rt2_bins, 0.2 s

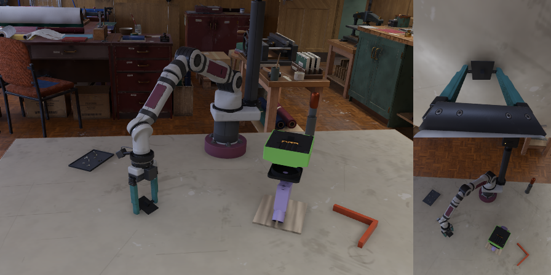R 394 -318 14, 4 3 -100, -71 70 0, 67. Camera 1390 -289 674, -91 14 -40, 14 99 3

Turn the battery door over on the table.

0 128 128 128 128 128 128 7
